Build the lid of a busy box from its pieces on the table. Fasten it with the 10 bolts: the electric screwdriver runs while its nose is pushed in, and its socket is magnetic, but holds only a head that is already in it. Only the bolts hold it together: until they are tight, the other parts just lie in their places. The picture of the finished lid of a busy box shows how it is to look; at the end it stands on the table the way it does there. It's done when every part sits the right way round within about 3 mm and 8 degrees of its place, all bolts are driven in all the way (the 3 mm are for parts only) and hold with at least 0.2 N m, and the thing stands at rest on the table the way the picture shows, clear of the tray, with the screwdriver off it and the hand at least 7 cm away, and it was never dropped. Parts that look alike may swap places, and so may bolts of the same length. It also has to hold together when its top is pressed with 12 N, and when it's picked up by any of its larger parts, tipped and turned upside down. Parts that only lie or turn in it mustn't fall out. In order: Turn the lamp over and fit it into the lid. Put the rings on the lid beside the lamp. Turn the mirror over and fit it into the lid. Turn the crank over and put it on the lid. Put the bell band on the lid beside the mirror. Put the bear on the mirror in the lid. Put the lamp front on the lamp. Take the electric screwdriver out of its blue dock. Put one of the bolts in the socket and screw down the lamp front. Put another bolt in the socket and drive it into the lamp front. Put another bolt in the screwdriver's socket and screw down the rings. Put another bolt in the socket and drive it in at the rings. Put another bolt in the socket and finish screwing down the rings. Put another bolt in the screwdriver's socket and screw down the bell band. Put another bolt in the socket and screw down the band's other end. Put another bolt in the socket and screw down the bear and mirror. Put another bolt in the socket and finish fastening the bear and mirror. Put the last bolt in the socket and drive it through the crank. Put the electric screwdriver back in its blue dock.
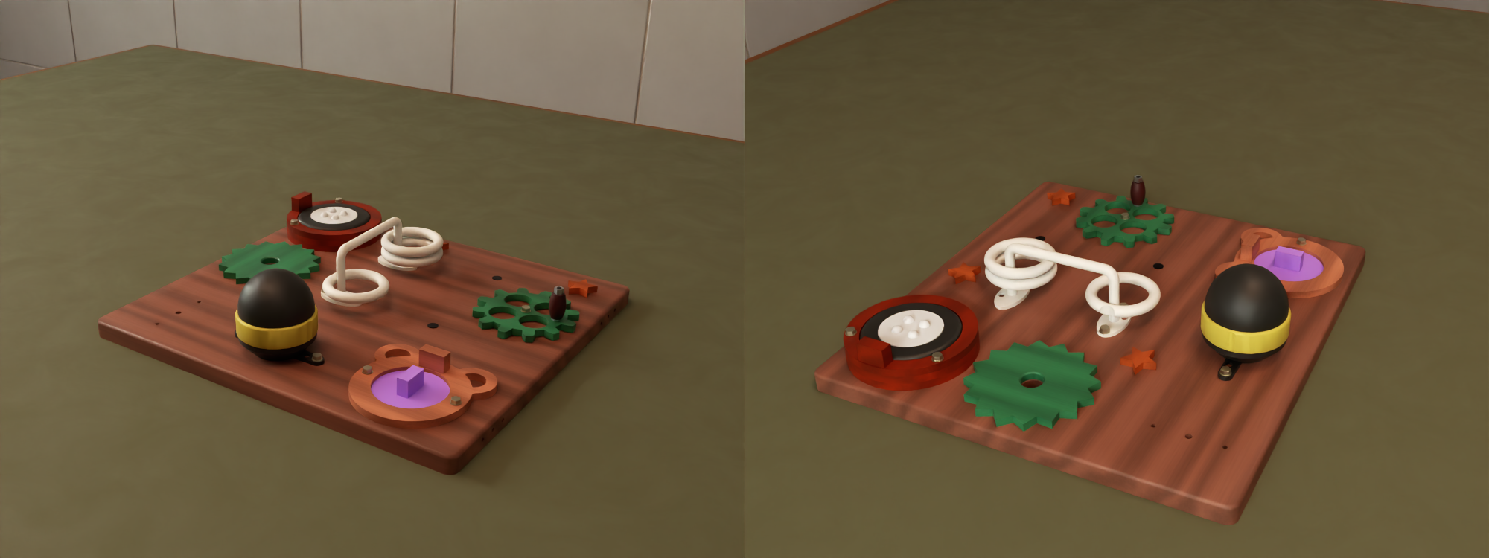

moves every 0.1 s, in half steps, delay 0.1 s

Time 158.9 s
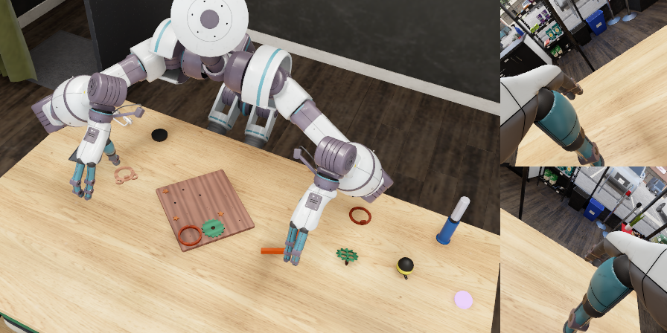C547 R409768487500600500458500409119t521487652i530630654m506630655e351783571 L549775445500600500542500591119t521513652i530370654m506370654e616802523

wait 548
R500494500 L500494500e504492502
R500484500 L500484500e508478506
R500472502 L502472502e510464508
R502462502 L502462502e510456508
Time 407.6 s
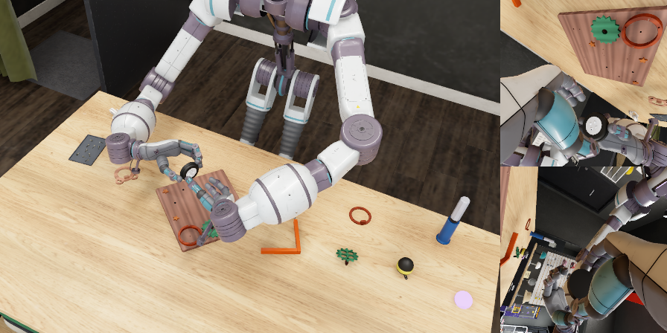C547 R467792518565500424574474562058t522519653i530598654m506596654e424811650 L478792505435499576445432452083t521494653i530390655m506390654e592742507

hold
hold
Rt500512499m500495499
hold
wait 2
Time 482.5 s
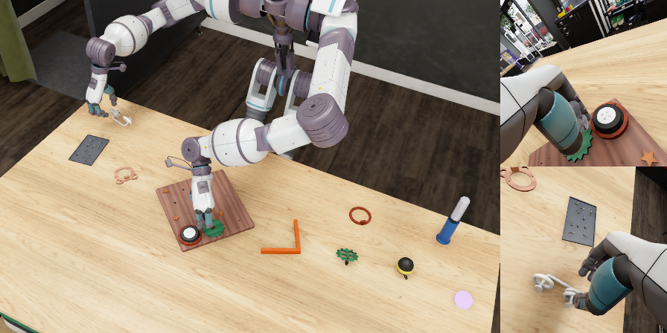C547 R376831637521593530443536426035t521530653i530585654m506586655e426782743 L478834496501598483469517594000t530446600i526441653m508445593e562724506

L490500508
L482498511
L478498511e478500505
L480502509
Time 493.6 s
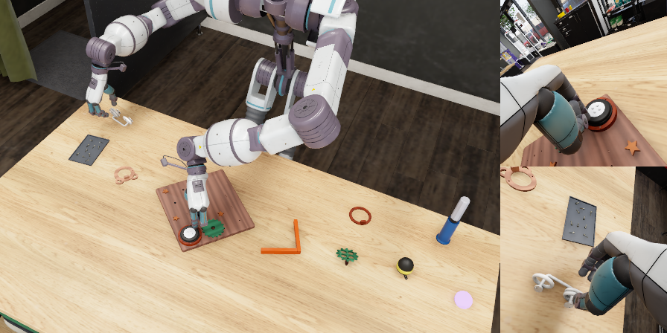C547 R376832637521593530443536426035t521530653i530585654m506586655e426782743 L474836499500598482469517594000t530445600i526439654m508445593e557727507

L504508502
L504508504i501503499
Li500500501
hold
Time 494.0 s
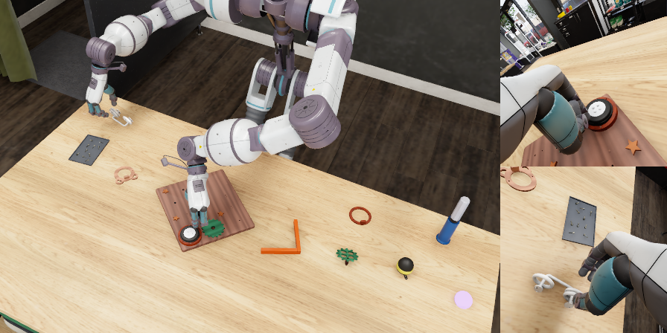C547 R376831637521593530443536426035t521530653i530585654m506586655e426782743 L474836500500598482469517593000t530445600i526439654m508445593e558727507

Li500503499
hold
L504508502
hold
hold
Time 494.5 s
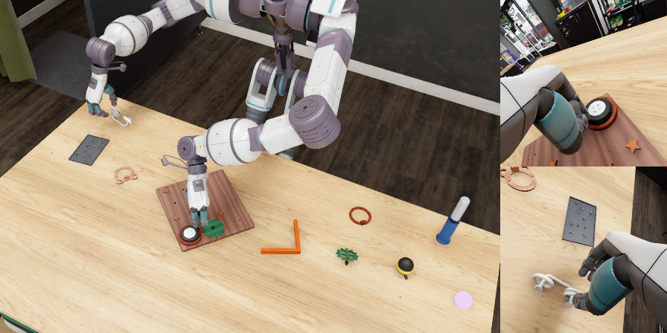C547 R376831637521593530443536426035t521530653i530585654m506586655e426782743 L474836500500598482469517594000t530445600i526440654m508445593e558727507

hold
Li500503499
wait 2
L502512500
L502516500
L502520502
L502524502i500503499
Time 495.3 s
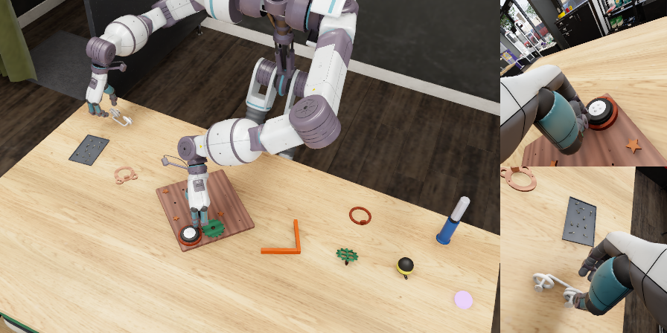C547 R376831637521593530443536426035t521530653i530585654m506586655e426782743 L474836500500598482469518593000t530445600i526440654m508445593e558727507

hold
L502526500
hold
hold
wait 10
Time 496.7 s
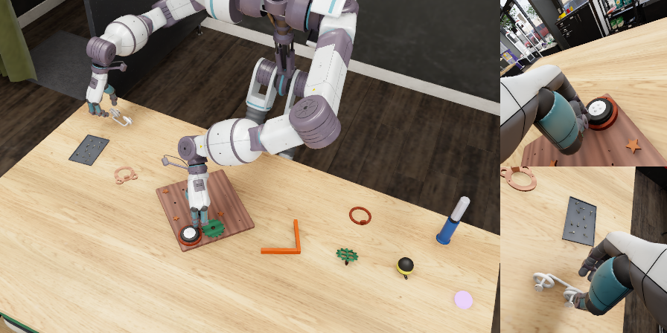C547 R376831637521593530443536426035t521530653i530585654m506586655e426782743 L474836500500598481469518593000t530446600i526440654m508445593e558727507

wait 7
Le648806573
hold
hold
Li500501500
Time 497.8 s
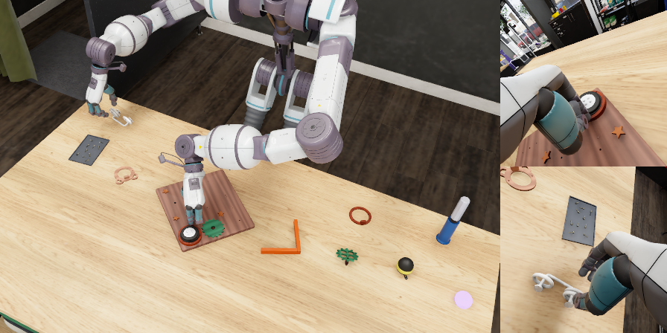C547 R375832637521593530443536426035t521531653i530585654m506586655e426782743 L470839503500599484472515595000t530446600i526442653m508445593e569755512

Li500499500
L514500488
L496490498500500500500i499497501
L500486496i499497501
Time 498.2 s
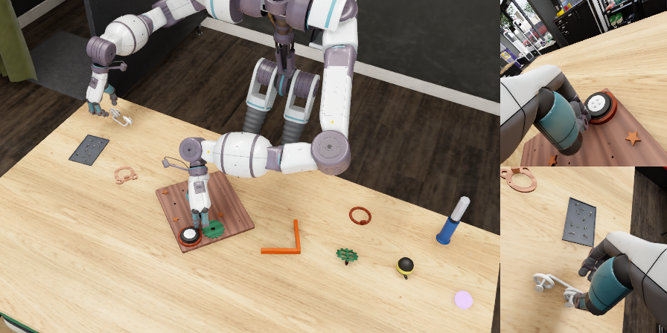C547 R376831637521593529443536426035t521530653i530585654m506586655e426781743 L475838501501599484469516594000t530446600i526442653m508445593e576765516

L504480492
L513484484
L517492481
L517500483i500501500
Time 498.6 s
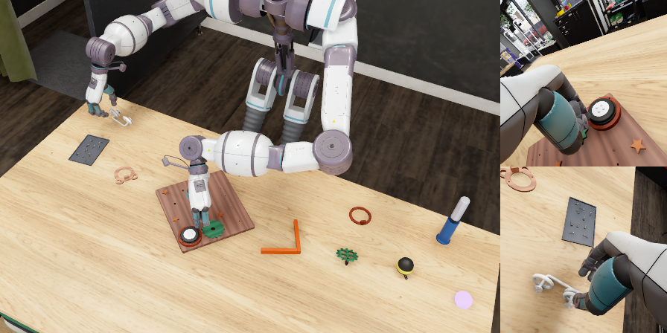C547 R376831637521593530443536426035t521530653i530585654m506586655e426781743 L477835498501599484469516594000t530445600i526439654m508445593e579763515

L510500490e510492494
hold
L502502498i500501500
hold
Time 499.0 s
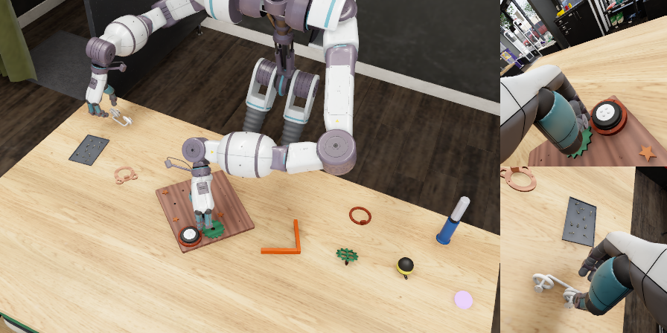C547 R375831637521593530443536426035t521530653i530585654m506586655e426782743 L478835496501599484469516594000t530445600i526439654m508445593e580762515

hold
hold
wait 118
L498500502498502500500
L496500502496504500500
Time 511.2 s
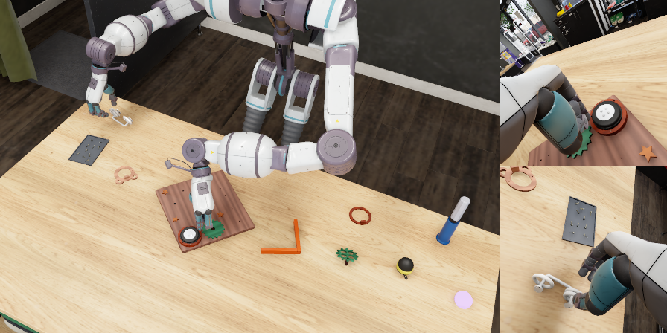C547 R376831637521593530443536426035t521530653i530585654m506586655e426782743 L478835496501599484469516594000t530445600i526440654m508445593e580762515

L494500504494510502500
L490498506490516502500
L486496510484522501500
L482496509480526503500
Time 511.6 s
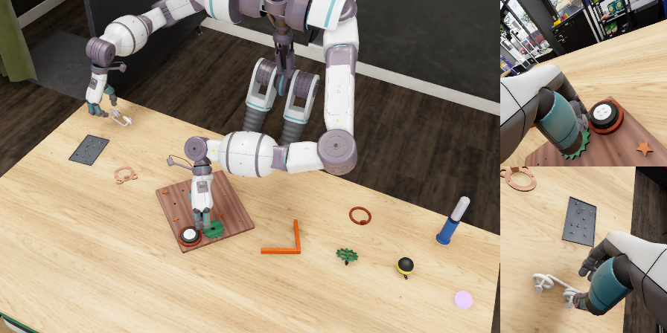C547 R376831637521593530443536426035t521530653i530585654m506586655e426782743 L476834497498597476479523595000t530445600i526440654m508445593e581762514

L484500509482526503500e506486494
L488504508486522504500
L494510506490514502500
L500516502
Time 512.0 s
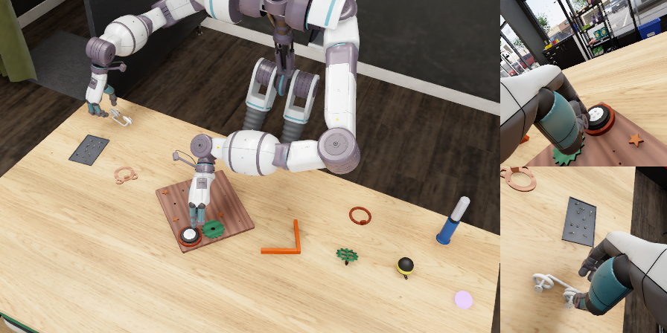C547 R375831637521593530443536426035t521530653i530585654m506586655e426781743 L473834498493594467492532594000t530445600i526440654m508445593e581760513

L500516500
L500510502
L502508504
hold
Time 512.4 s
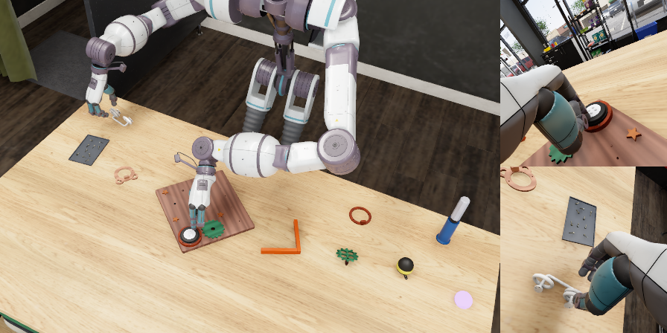C547 R376831637521593530443536426035t521530653i530585654m506586655e426781743 L473837499492594466493533594000t530445600i526440654m508445593e582761514

L502504502
L502504504
hold
L502504504
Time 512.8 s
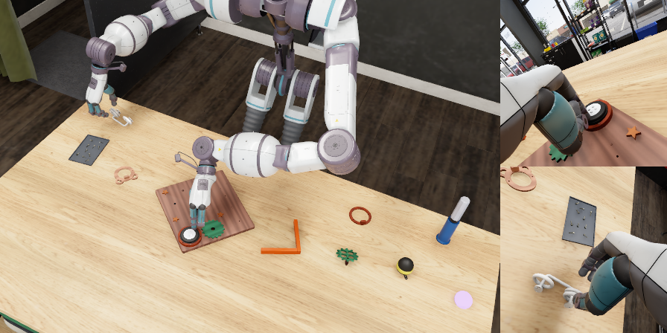C547 R376831637521593530443536426035t521530653i530585654m506586655e426781743 L473837499492594466493533594000t530445600i526439654m508445593e582762514

Li500502499
L502504504
L502504502
Li500501500
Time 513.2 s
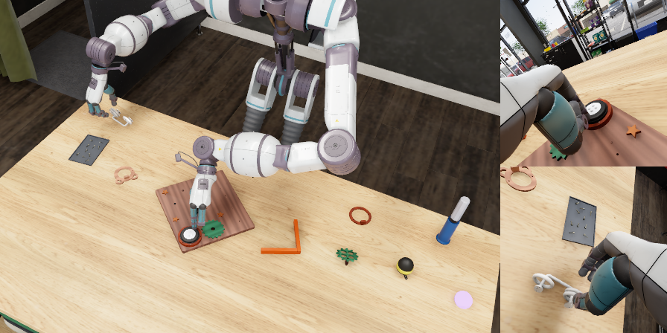C547 R376831637521593530443536426035t521530653i530585654m506586655e426781743 L474837500492594466493533594000t530446600i526440654m508445593e582762514

hold
hold
Li500502499
hold
hold
Li500501500
hold
hold
Li500502499
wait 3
Li500501500
L500504500
hold
Li500502499
hold
hold
Li500501500
hold
hold
Li500502499
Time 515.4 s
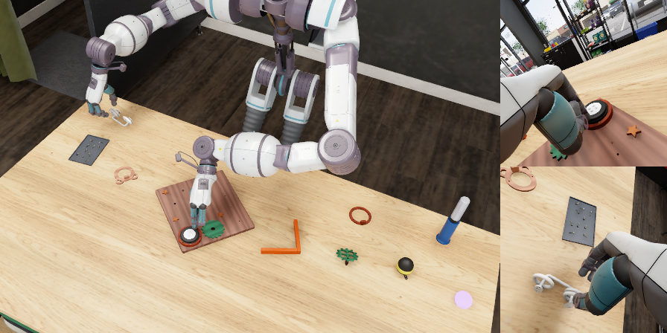C547 R376831637521593530443536426035t521530653i530585654m506586655e426781743 L474837500492594466493533594000t530446600i526440654m508445593e582762514

hold
hold
Li500500499
hold
hold
hold
Li500499500
hold
Li500498500
hold
Li500497500
hold
Li499497500
Li499496501
hold
hold
hold
Li499496501
hold
hold
hold
hold
Li499496501
hold
hold
hold
hold
hold
hold
hold
Li499496501
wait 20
Li499496500
hold
hold
Li499495501
hold
hold
hold
Li499494501
hold
hold
hold
hold
hold
L500502498i499494501
L500500498
L500496496
L498496494i499494501
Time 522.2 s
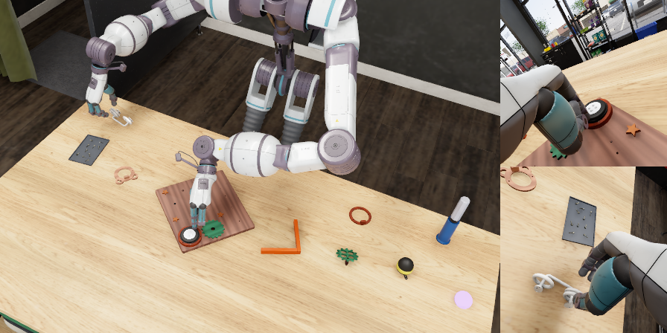C547 R376831637521593530443536426035t521530653i530585654m506586655e426782743 L474837500492594466493533594000t530445600i525438654m508445593e582762514

L496498492e496492496
L496500494i500500501
L496502496i500502500
L498506500i501504499
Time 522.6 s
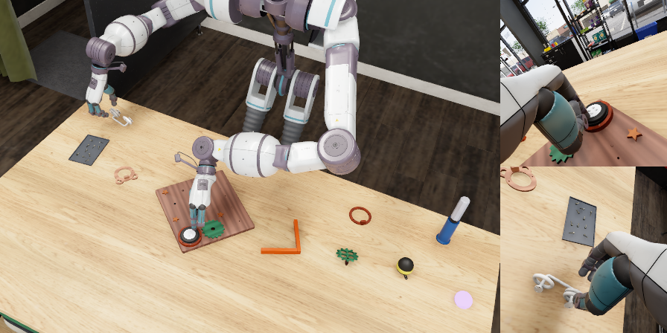C547 R376831637521593530443536426035t521530653i530585654m506586655e426782743 L473837498492594466493533594000t530445600i525437655m508445593e582761514

L500506500i501504499
L502508500i500499500
L500510500i500502499
L500512502i500503499
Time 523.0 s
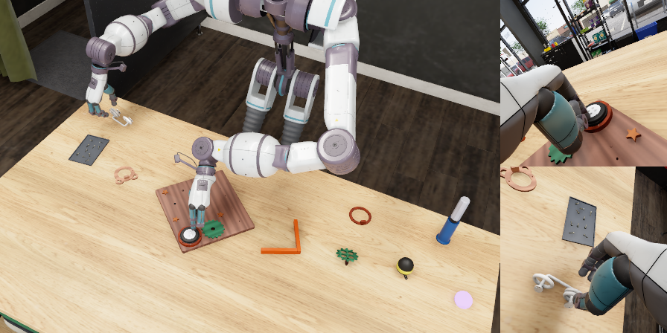C547 R376831637521593530443536426035t521530653i530585654m506586655e426782743 L473837498492594466493534594000t530445600i526438654m508445593e581761514

Li501505499
L502512502i501507498
Li501504499
L504510502
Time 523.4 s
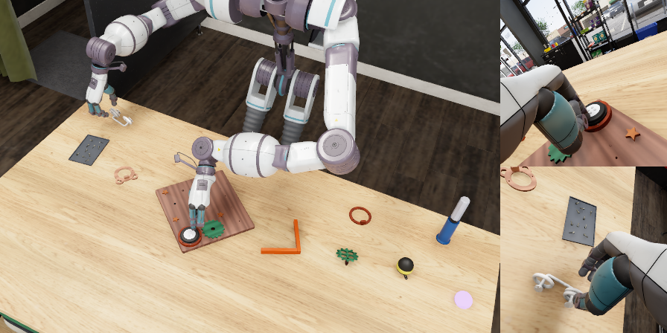C547 R376831637521593530443536426035t521530653i530585654m506586655e426782743 L473837499492594466493534594000t530445600i526439654m508445593e581762514

L504510504i500504499
hold
Li500505498
L504510502i501506498
hold
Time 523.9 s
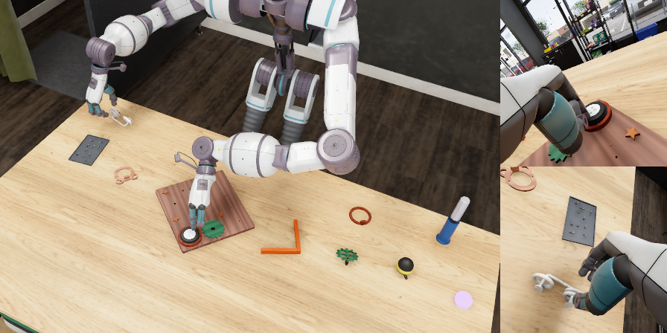C547 R376831637521593530443536426035t521530653i530585654m506586655e426782743 L473837499492594466493534594000t530445600i525437654m508445593e581762514

L506510504
Li501507497
Li501508497
L504512502
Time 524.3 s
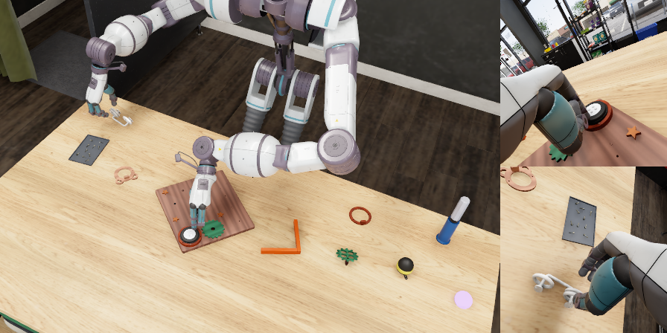C547 R376831637521593530443536426035t521530653i530585654m506586655e426782743 L473837499492594465493534594000t530445600i526439654m508445593e582762514

Li501508497
Li501508497
hold
Li501508497
Li501508497
hold
hold
Li501507497
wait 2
Li501506497
Li501506498
Li501504498
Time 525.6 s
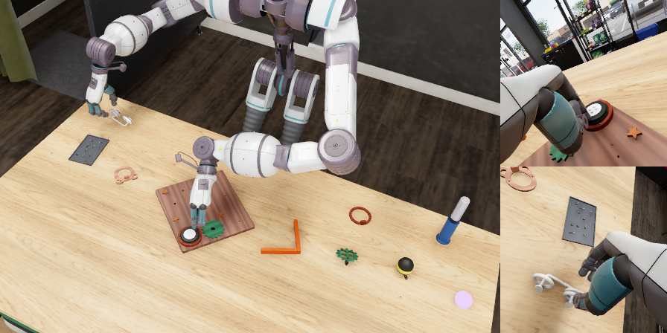C547 R376831637521593530443536426035t521530653i530585654m506586655e426782743 L474837499492593465493534594000t530445600i526440653m508445593e582762514

Li501505498
Li501507497
Li501505498
Li501506497
Li501507497
hold
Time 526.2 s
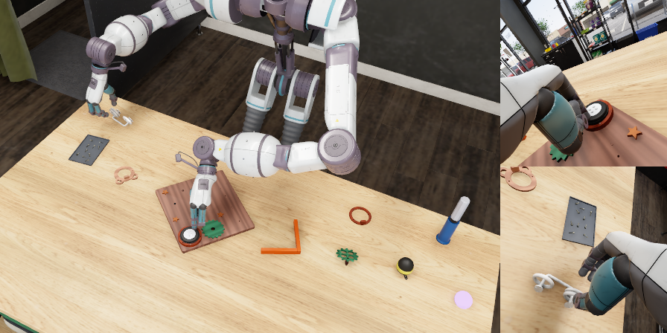C547 R376831637521593530443536426035t521530653i530585654m506586655e426782743 L474837499492593465493534594000t530445600i526440653m508445593e582762514

Li502514495
Li501509497
Li502513494
Li503514493
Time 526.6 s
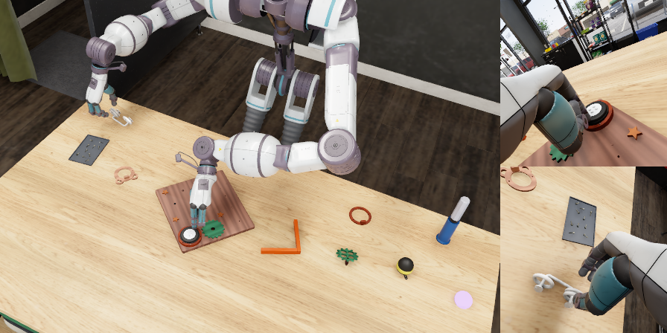C547 R376831637521593530443536426035t521530653i530585654m506586655e426782743 L474837499492593465493534594000t530445600i526443653m508445593e582762514

hold
hold
Li499495503
Li498490505
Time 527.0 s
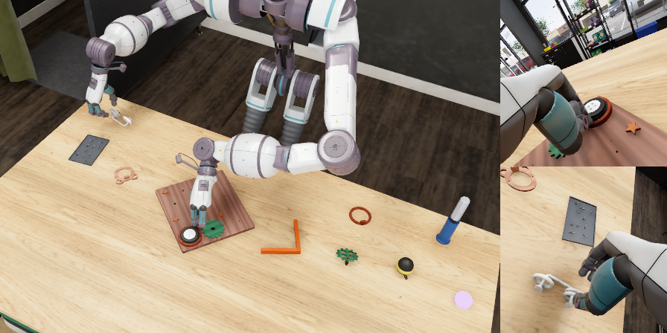C547 R375831636521593530443536426035t521531653i530585654m506586655e426782743 L474839499492594466493533594000t530446600i528451649m508445593e582762514

Li498490504
Li498490504
hold
Li499492503
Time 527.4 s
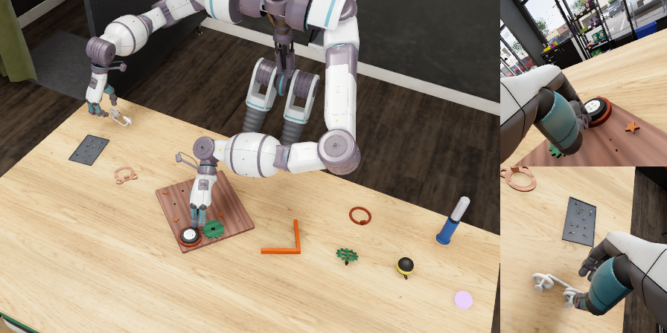C547 R376831637521593530443536426035t521530653i530585654m506586655e426782743 L474838500492594466494533594000t530445600i527445652m508445593e582762514

Li499493502
Li499493502
hold
Li499494502
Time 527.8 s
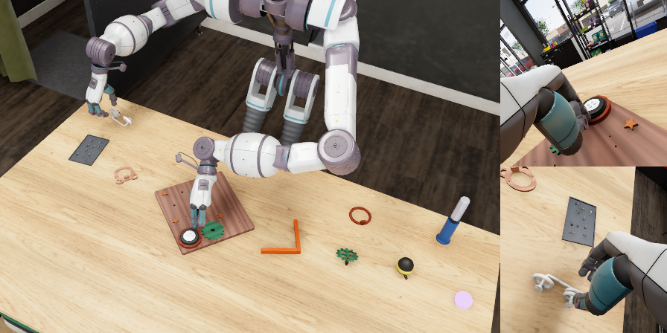C547 R376831637521593530443536426035t521530653i530585654m506586655e426782743 L474838500492594466493533594000t530446600i526441653m508445593e582762514

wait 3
Li499494502
hold
hold
Li498494502
hold
L500502496
Li499495501
Li499496501
Li499495502
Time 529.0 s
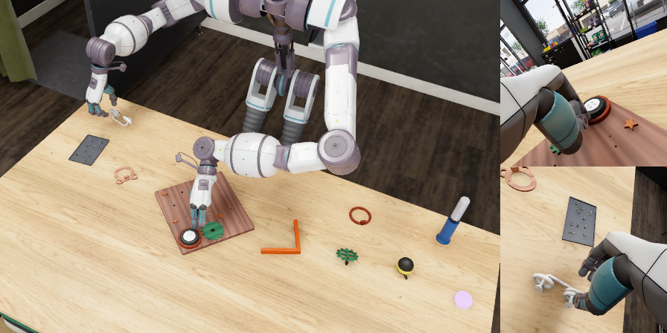C547 R376831637521593530443536426035t521531653i530585654m506586655e426782743 L474838500492594466493533594000t530445600i526441653m508445593e582762514

hold
hold
Li499496501
hold
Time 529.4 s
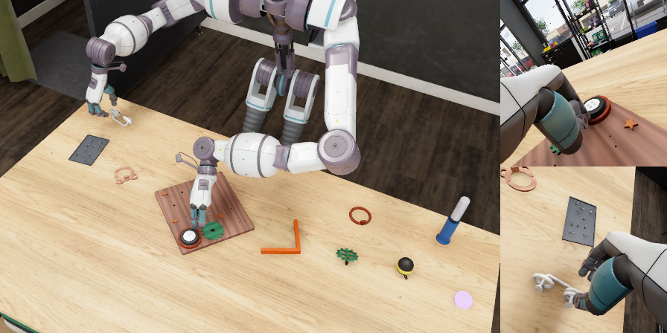C547 R376831637521593530443536426035t521530653i530585654m506586655e426782743 L474838500492594466493533594000t530445600i526441653m508445593e582762514

hold
Li499494502
Li499495501
Li499497501
hold
Li499499501
Li500499500
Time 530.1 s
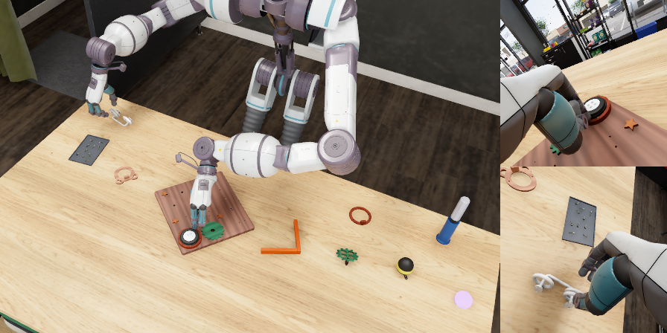C547 R376831637521593530443536426035t521530653i530585654m506586655e426782743 L474838500492594466493533594000t530445600i526441653m508445593e582762514

Li500501499
Li500502499
Li500501500
Li500501500
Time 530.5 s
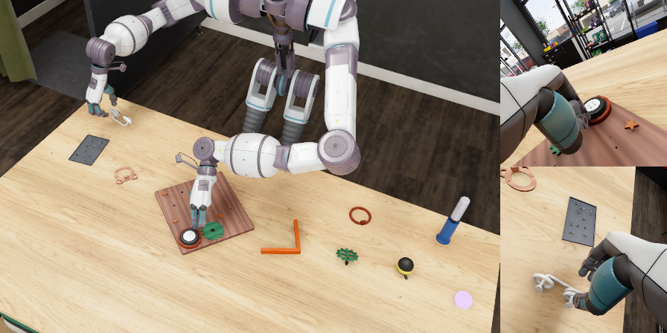C547 R376831637521593530443536426035t521530653i530585654m506586655e426782743 L474838499492594466493533594000t530445600i526443652m508445593e582762514

Li500502499
Li501504498
hold
Li500501500
Li499498502
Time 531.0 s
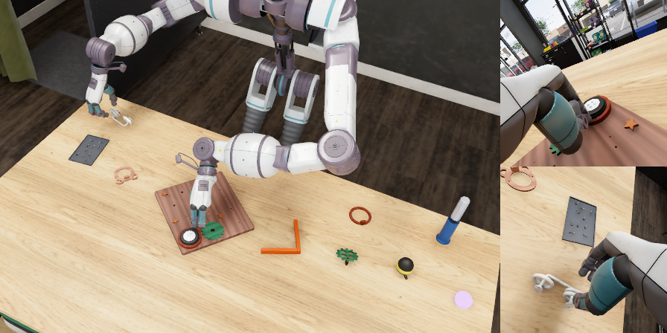C547 R376831637521593530443536426035t521530653i530585654m506586655e426782743 L474839499492594466493533594000t530445600i527446651m508445593e582762514

hold
Li500498501
Li499496501
hold
Li499496501
